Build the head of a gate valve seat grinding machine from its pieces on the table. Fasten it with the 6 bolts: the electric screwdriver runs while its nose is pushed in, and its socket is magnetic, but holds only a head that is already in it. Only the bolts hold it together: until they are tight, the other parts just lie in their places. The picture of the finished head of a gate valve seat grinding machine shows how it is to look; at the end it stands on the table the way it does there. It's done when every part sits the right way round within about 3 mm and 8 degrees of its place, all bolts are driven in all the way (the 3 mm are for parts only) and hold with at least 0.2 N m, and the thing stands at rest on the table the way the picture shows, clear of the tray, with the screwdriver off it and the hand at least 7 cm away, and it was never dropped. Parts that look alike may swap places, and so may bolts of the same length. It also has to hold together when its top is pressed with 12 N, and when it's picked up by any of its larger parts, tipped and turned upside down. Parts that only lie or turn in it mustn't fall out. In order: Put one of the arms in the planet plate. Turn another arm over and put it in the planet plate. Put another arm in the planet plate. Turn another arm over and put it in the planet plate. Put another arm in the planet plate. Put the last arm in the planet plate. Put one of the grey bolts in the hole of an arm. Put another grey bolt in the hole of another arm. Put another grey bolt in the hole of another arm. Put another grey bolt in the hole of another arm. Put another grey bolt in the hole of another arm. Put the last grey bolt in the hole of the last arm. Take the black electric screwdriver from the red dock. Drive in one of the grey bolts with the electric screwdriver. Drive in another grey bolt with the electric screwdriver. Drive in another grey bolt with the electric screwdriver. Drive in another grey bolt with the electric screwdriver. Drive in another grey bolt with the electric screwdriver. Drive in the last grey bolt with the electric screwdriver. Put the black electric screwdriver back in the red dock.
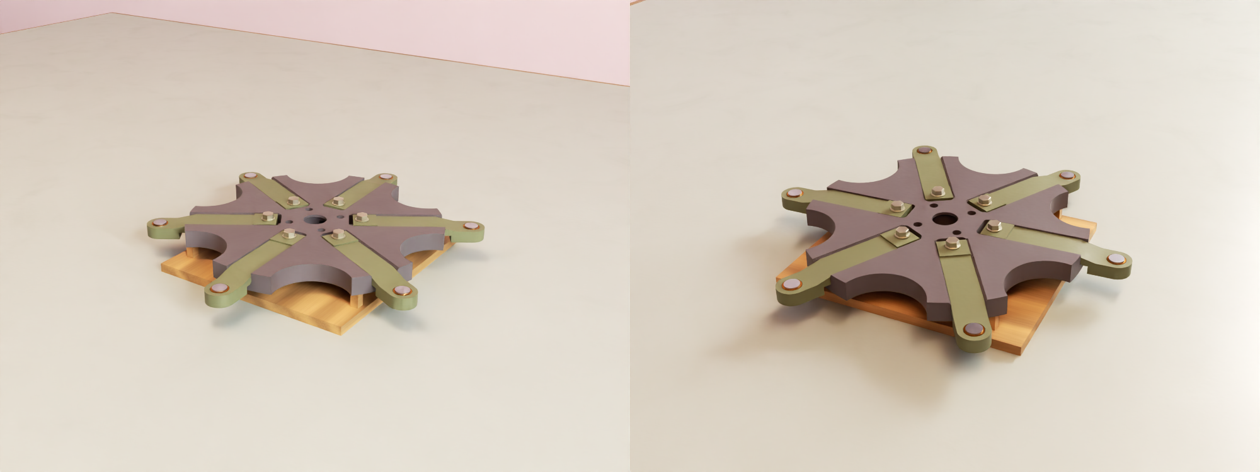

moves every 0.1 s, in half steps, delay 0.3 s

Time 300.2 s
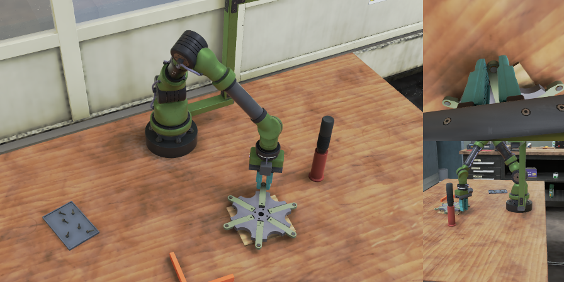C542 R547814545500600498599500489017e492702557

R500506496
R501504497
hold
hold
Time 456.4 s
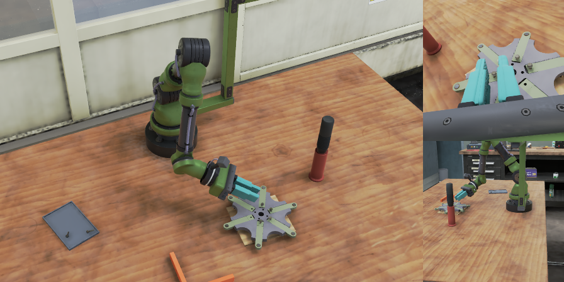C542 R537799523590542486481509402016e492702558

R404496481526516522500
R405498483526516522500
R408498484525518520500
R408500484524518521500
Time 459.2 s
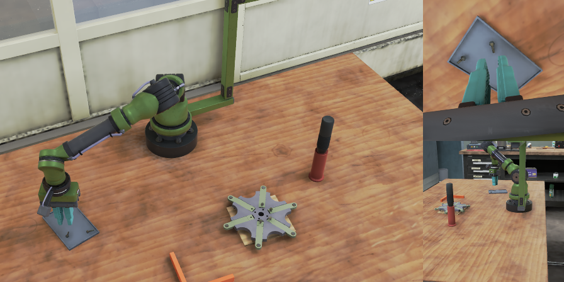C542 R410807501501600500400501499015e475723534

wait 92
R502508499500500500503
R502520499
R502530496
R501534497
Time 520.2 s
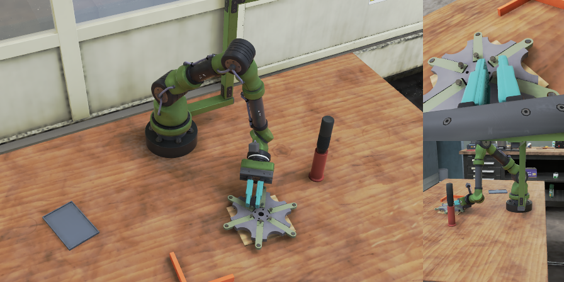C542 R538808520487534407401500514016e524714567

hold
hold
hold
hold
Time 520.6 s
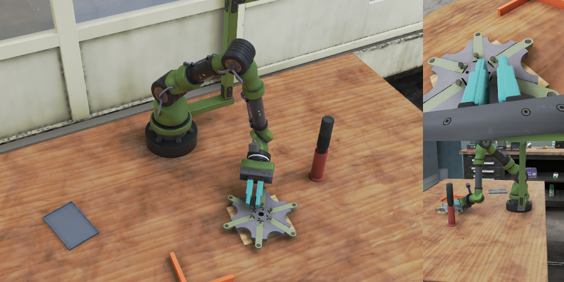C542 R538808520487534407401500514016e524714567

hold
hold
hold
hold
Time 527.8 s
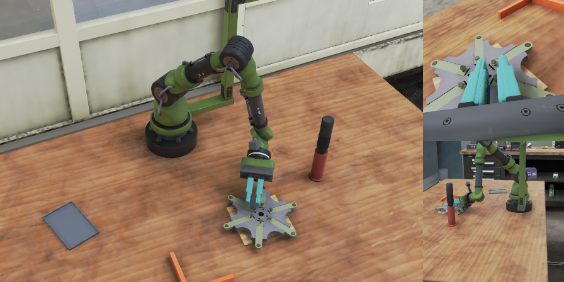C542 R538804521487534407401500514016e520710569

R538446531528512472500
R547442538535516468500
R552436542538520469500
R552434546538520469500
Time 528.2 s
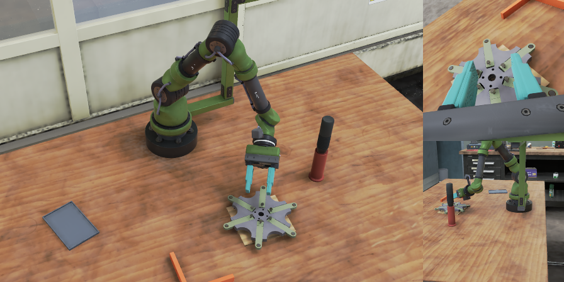C542 R543794525487547413403511520056e508699574

R548432548537522472500
R548432548539522475500
R547434549540524477500
R548436551538526478500
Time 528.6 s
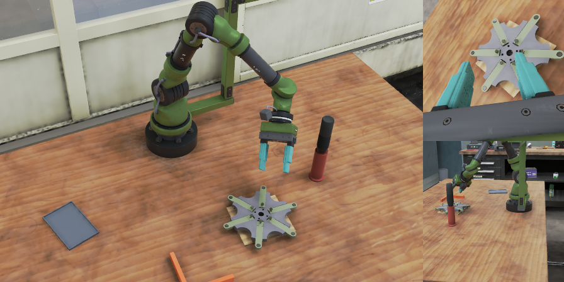C542 R554780534490572431411525539058e496693581

R553438553539526480500
R560442553540526482500e523514468
R569452553539530484500
R574462550537530488500
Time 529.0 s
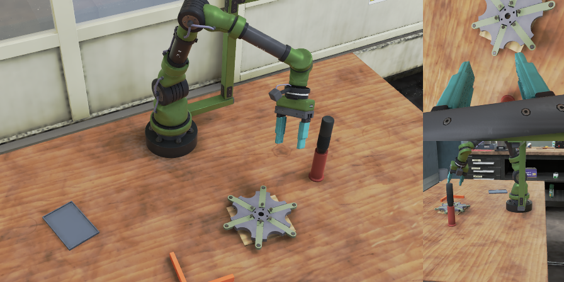C542 R564765545494590456425525561058e495692582

R572472546533528490500
R563482538528526493500
R549490529520520495500
R537498520514512497500
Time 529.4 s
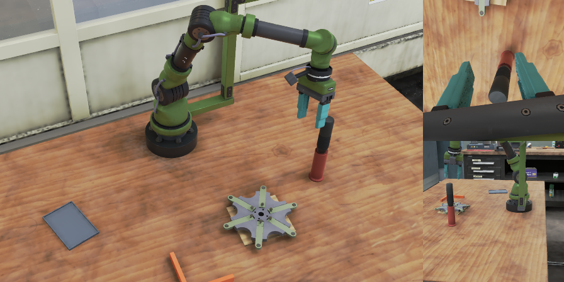C542 R580755556498599484442512581058e505698574

R520506511508506498500
R506514503
R502510499502500499500
hold
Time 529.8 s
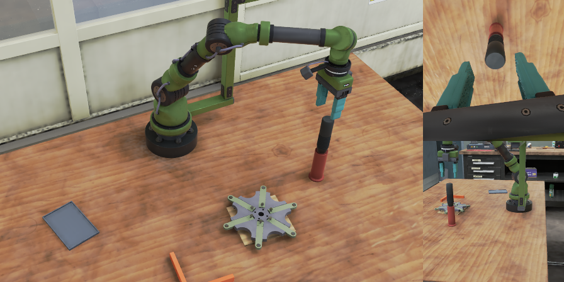C542 R589753562500600499453501588058e513703572

R500500500
hold
hold
hold
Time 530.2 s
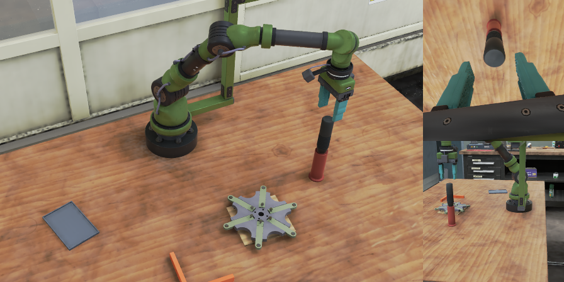C542 R590755562500600500454500589058e513703571

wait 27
R500508500
R498518501
R498530501
R499540503
R498550501
R500554500
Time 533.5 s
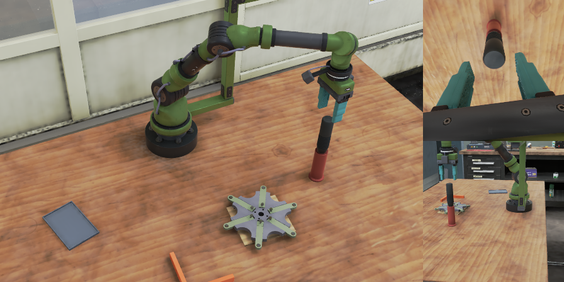C542 R589757562500600500454500589058e512703571

R500554500
R500554500
R500546500
R500536500
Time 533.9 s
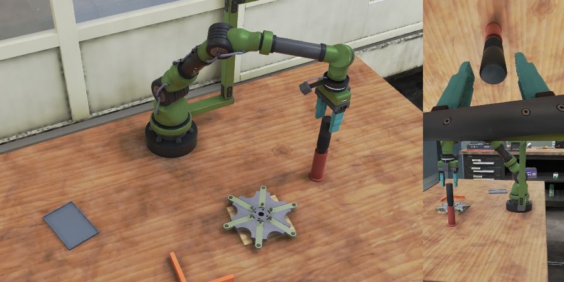C542 R589768562500600500453500589058e512704569

R500528500
R500522500
R500514500
hold
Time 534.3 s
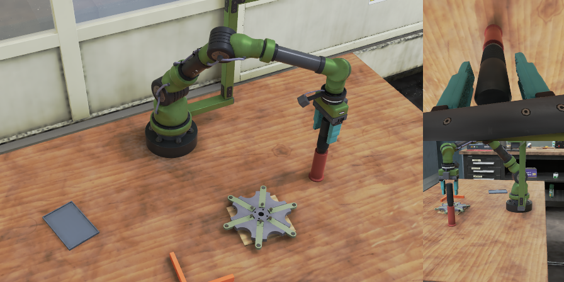C542 R589778562500600500454500589058e513706567

hold
R500498500500500500460
R500500500500500500460
R500500500500500500460
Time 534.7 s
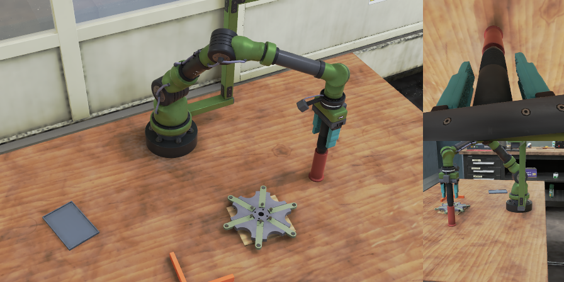C542 R589780562500600500454500589058e514706567

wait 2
R500500500500500500460
R500500500500500500490
R500500500500500500490
R500500500500500500490
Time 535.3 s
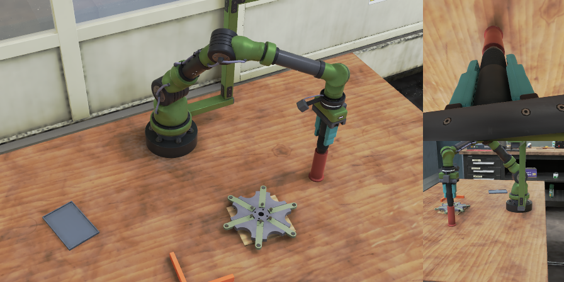C542 R589780562500600500454500589036e514706567

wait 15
R500492500
R500480500
R502460499
R502440499
R500430500
R500426500
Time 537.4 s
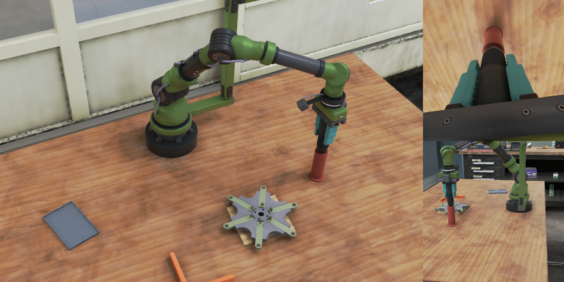C542 R589777562500600500454500589036e513705567

R501426502
R501428502
R498436497
R492448491
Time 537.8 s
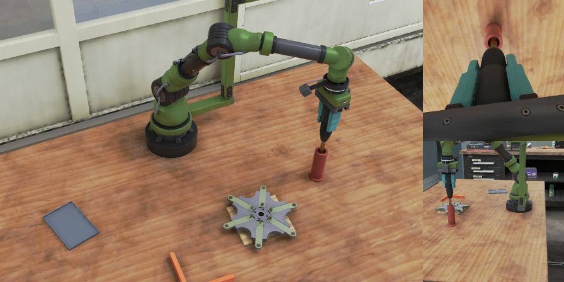C542 R589763562500600500454500589036e512703571

R477468476
R461486460e465486488
R450500445
R443508436
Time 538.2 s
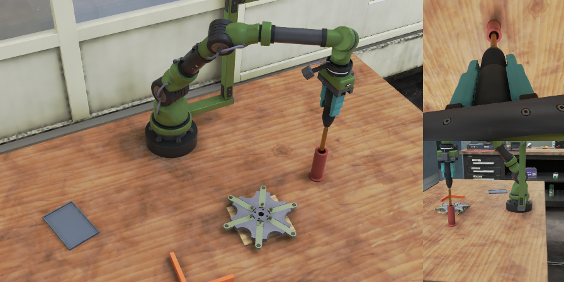C542 R587750560500600500454500589036e511702572

R440514431
R440518431
R438520432
R439522434
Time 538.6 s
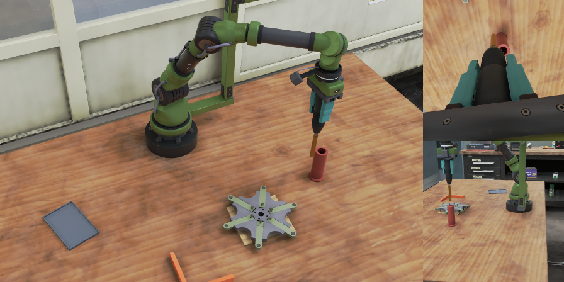C542 R577751549500600500454500589036e501698570

R440520435
R440520435
R447522443
R457524453
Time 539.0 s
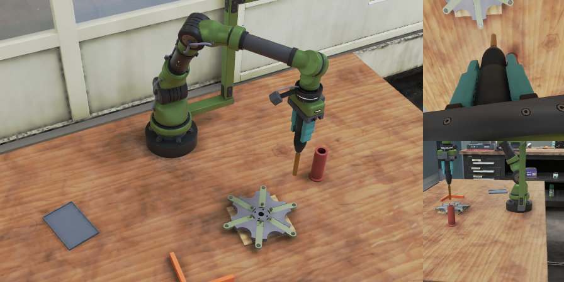C542 R562757532500600500454500589036e493696568

R471528466
R483534478
R491534492
R496528498
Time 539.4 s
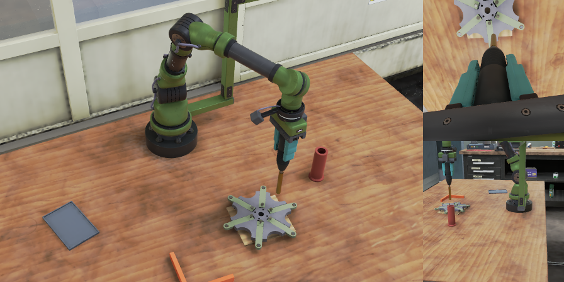C542 R553761523500600500454500589036e490696566

R500518500
hold
hold
R500498500
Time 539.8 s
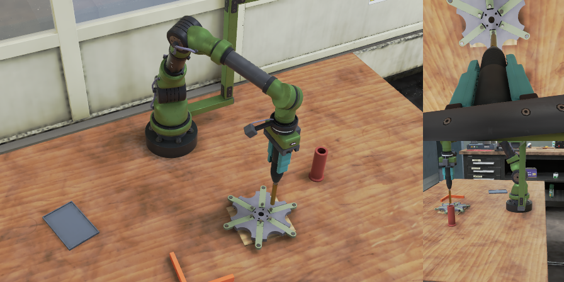C542 R552769521500600500454500589036e489697565

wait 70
R500500500
R499504498
R499506498
R497508499
R497508499
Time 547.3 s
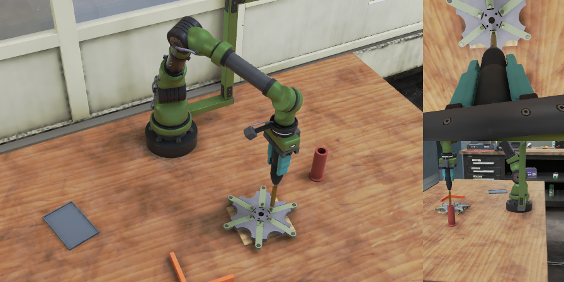C542 R552770521500600500454500589036e489697565

R499506498
R500504500
R501504502
R500504500
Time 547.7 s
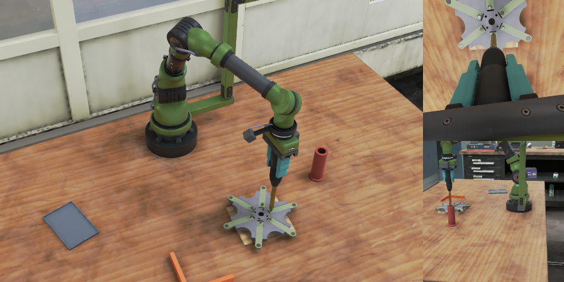C542 R551772520500600500454500589036e489697564

R498504501
R498506501
hold
R500506500
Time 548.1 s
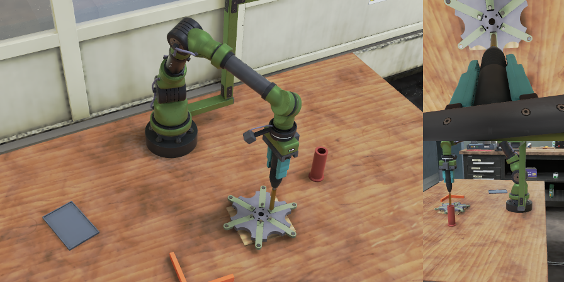C542 R551772520500600500454500589036e489698564

R500508500
hold
R498508501
hold
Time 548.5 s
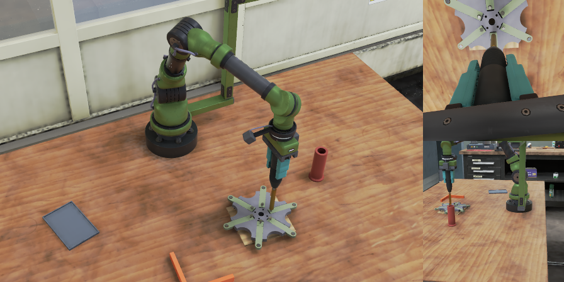C542 R551773520500600500454500589036e489698564

R500506500
hold
hold
R500506500
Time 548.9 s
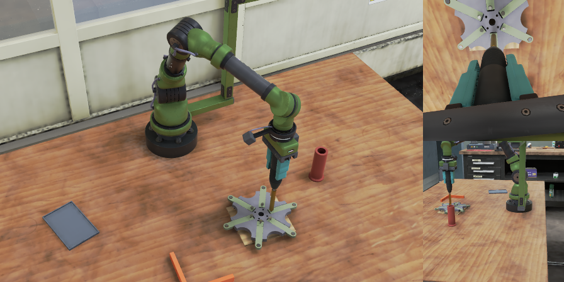C542 R551773520500600499454501589036e489698564

hold
R500506500
hold
R498508501
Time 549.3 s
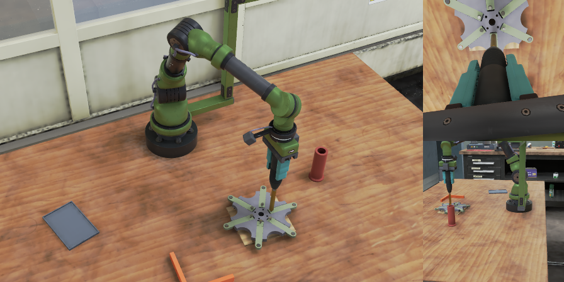C542 R551773520500600500454500589036e490698564

hold
hold
R500506500
hold
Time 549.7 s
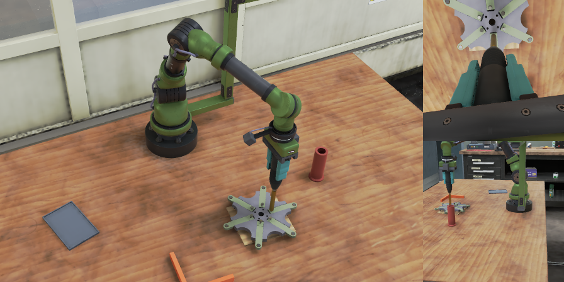C542 R551774520500600500454500589036e489698564

hold
R498508501
hold
hold
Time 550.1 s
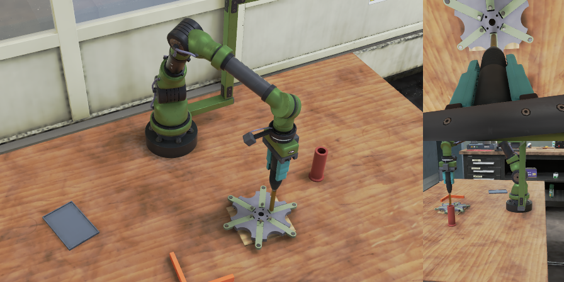C542 R551774520500600500454500589036e490698564

hold
R500508500
hold
hold
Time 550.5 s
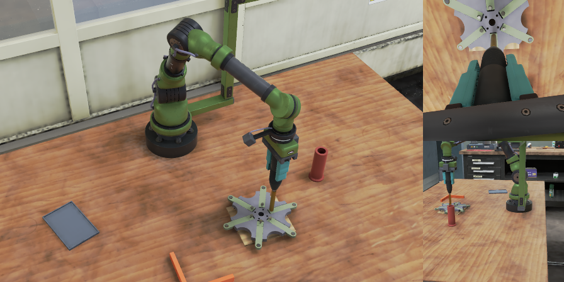C542 R551774520500600499454500589036e489698564

R498508501
hold
R500508500
R500508500
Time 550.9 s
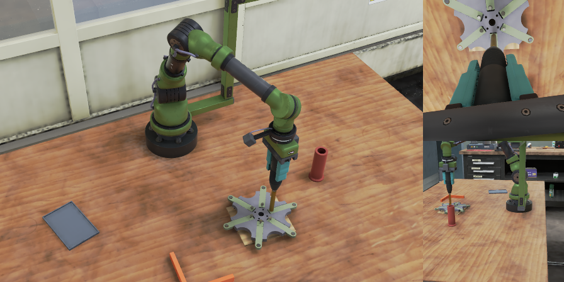C542 R551774520500600500454500589036e490698563

hold
hold
R498508501
hold
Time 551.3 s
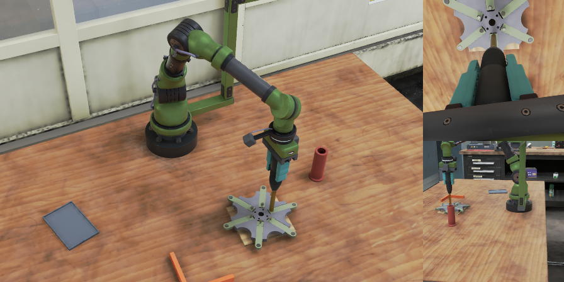C542 R551775520500600500454500589036e490698563

R500508500
R500508500
hold
hold
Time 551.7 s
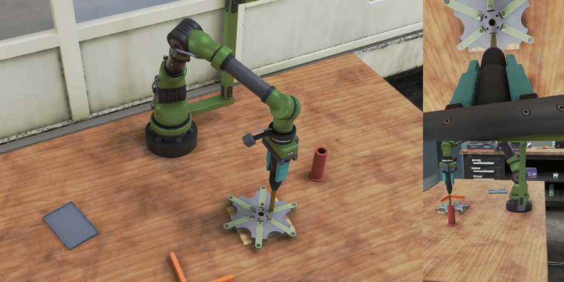C542 R551775520500600500454500589036e490698563

hold
R498508501
hold
hold
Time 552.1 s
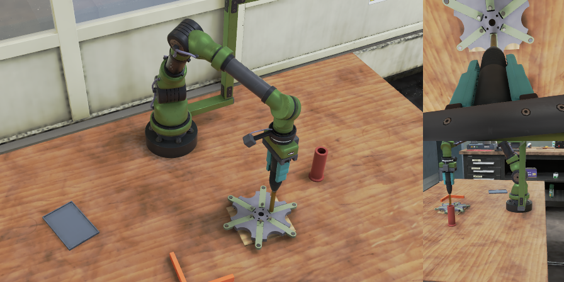C542 R551775520500600500454500589036e490698563

R498508501500500500490
R498508501500502500490
R500508500500502500490
R500508500501502502490
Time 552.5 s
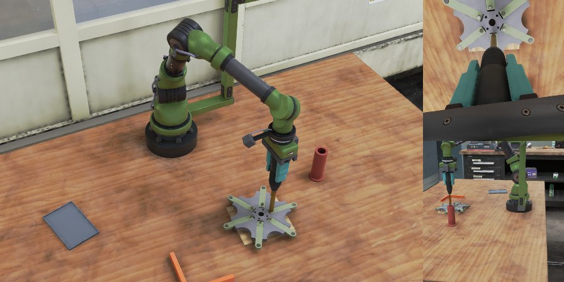C542 R551775520500600500453500588036e489698563

hold
R497508499500500500500
hold
hold
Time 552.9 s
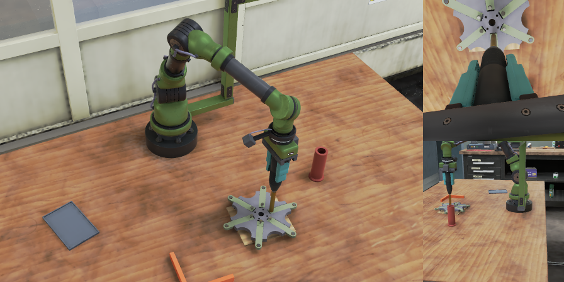C542 R551775520500600500454500589036e490698563

R500508500
hold
hold
hold
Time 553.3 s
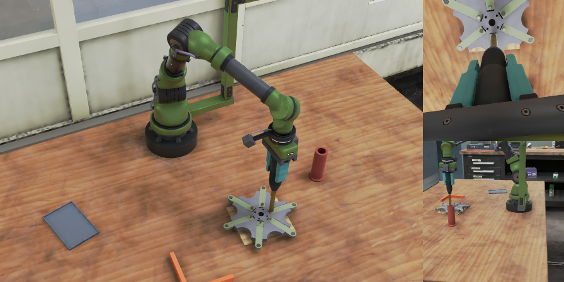C542 R551775520500600500454500589036e490698563

hold
hold
hold
hold
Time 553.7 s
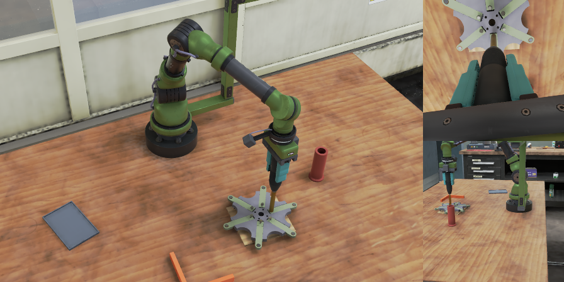C542 R551775520500600500454500589036e490698563

hold
hold
hold
hold
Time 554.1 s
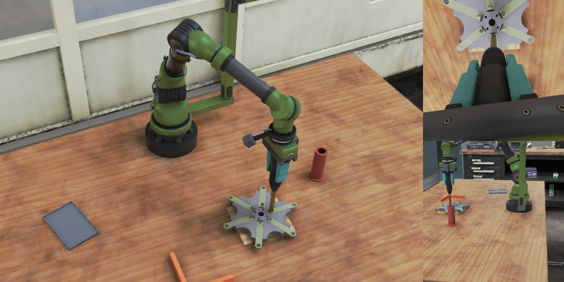C542 R551775520500600500454500589036e490698563

hold
hold
R497500499
R499490498
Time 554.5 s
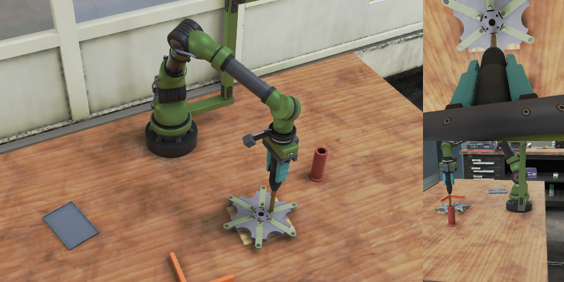C542 R551775520500600500454500589036e490698563

R499480498
R498472497
R497470486
R497482474
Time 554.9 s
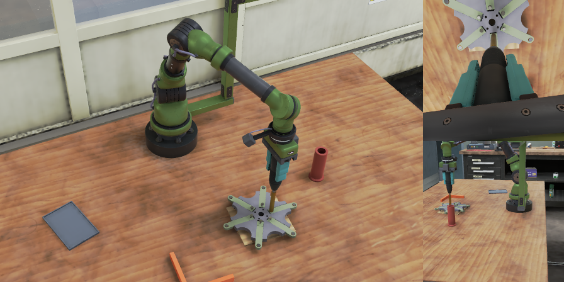C542 R551774520500600500454500589036e489698564

R497492467
R495498468e499514475
R497504479
R498508489
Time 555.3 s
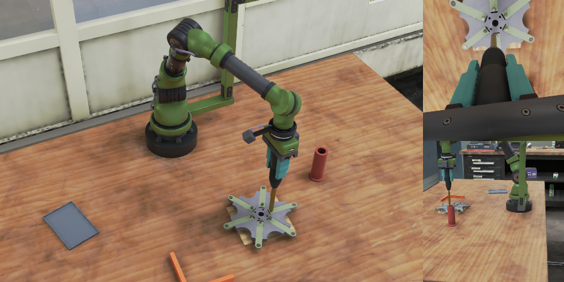C542 R551770516500600500454500589036e490699562

R501506497
hold
hold
hold
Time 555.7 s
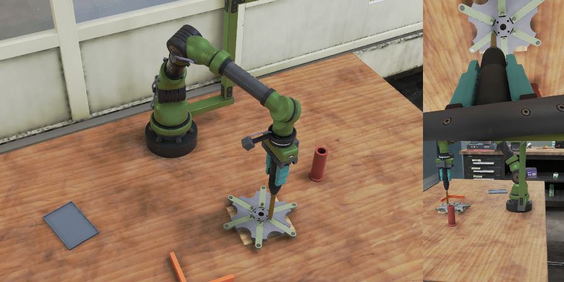C542 R550771512500600500454500589036e489700559

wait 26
R502502499
R502504499
R500506500
R500504500
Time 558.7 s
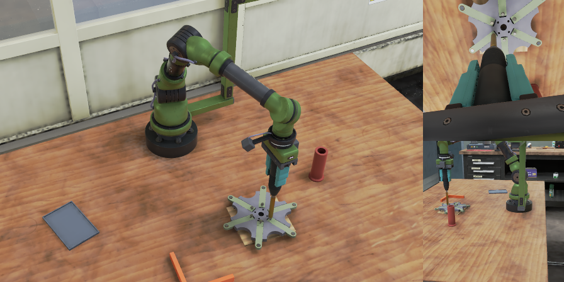C542 R550772512500600500454500589036e490700559

R500504500
R500504500
hold
R500502500
